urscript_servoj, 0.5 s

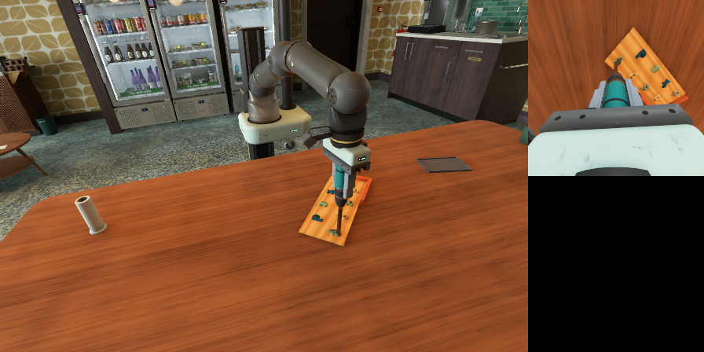R joints 0 63 5 36 -3 81 -94, 756 29 158, 0 3 -100, -99 -12 -1, 33. Torso joints 472. Base. Camera 1218 -241 522, -84 15 -53, 22 97 -8
servoj([-0.0019, 1.1014, 0.0953, 0.6334, -0.0571, 1.4058, -1.6335])
rq_move(179)
set_torso([0.472])
set_base([0.000, 0.000, 0.0000])

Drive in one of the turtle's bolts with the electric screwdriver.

servoj([-0.0009, 1.1128, 0.0966, 0.6380, -0.0546, 1.3934, -1.6317])
rq_move(202)
